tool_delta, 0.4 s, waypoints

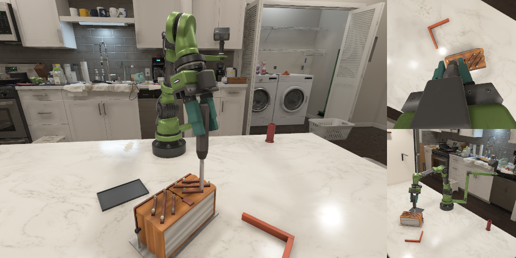R 27 134 396, 24 94 -25, -72 0 -69, 33. Camera 417, 0 33 94, 100 0 0

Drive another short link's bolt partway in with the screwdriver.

R502500495500500500490
